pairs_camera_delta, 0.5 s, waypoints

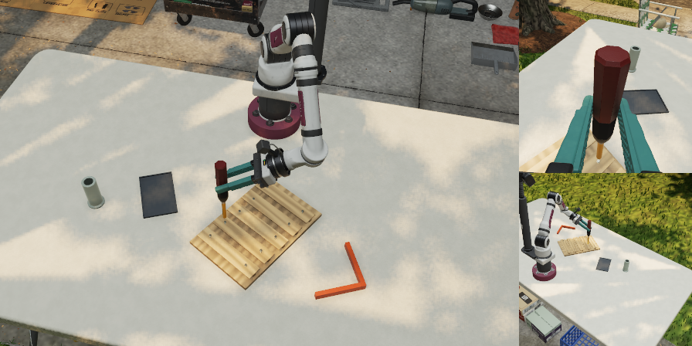R -95 25 1320, -90 30 30, -5 -78 63, 28. Camera 1241, 1 -63 -77

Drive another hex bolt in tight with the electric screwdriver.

position x=-1 y=+11 z=+14 grip=-28
